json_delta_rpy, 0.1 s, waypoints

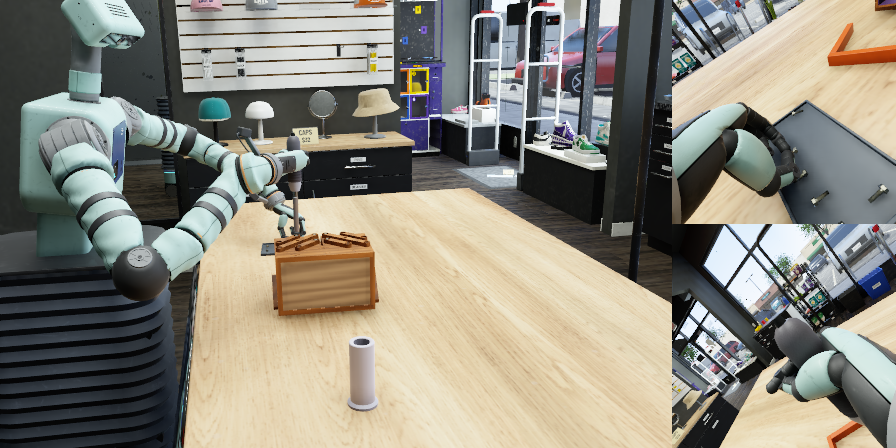R 495 -98 313, 10 100 -1, 100 -10 -2, 0, tips 11 46 97, 17 26 96, 5 35 64. L 513 215 12, -9 -34 -94, -97 24 0, 0, tips 15 -33 90, 16 -44 92, 5 -37 59. Base. Camera 354 -1507 543, 16 95 -27, 99 -17 -3

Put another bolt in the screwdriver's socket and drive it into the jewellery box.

{"right": {"position": {"x": -0.3, "y": 6.8, "z": 37.7}, "rotation": {"roll": -0.7, "pitch": -0.1, "yaw": 0.0}, "thumb": {"thumb_x": 8.6, "thumb_y": 12.8, "thumb_z": -6.9}, "index": {"index_x": 1.2, "index_y": -7.2, "index_z": -5.1}, "middle": {"middle_x": 0.1, "middle_y": 0.1, "middle_z": -3.4}}, "left": {"position": {"x": -1.3, "y": -4.1, "z": 20.7}, "rotation": {"roll": 0.0, "pitch": -0.4, "yaw": 0.0}, "thumb": {"thumb_x": 0.1, "thumb_y": -1.4, "thumb_z": -1.0}, "index": {"index_x": 0.1, "index_y": 1.6, "index_z": -1.1}, "middle": {"middle_x": -0.1, "middle_y": 0.1, "middle_z": 1.1}}, "base": {"forward": 0.0, "left": 0.9, "turn_left": 0.0}}
